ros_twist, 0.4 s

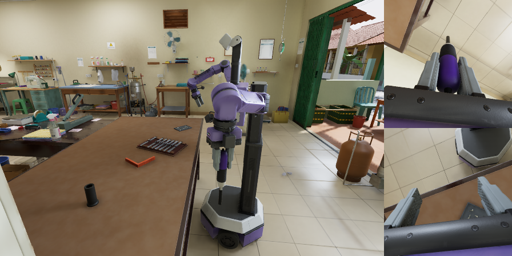R 373 -328 224, -43 0 -90, 0 100 0, 94. L 3 797 277, 0 0 -100, -84 -54 0, 31. Base. Camera -65 1325 581, 29 -90 -33, -95 -30 0

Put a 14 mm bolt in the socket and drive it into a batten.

right_twist: {linear: {x: 0.000, y: 0.000, z: 0.000}, angular: {x: 0.00, y: 0.00, z: 0.00}}
right_gripper: {position: 0.094}
left_twist: {linear: {x: 0.119, y: -0.129, z: 0.001}, angular: {x: 0.01, y: 0.00, z: -0.88}}
left_gripper: {position: 0.000}
cmd_vel: {linear: {x: 0.000, y: 0.000}, angular: {z: 0.000}}
